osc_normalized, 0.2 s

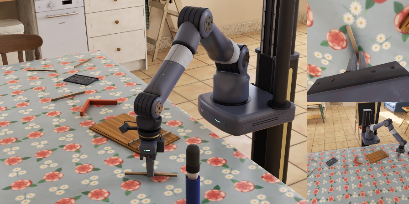R 564 300 23, 1 0 -100, -54 -84 0, 8. Base. Camera 1059 1388 773, -39 -83 -40, -90 44 -3

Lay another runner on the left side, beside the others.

[-0.004, -0.034, 0.136, -0.014, 0.003, 0.007, 1.00, 0.000, 0.000, 0.000]
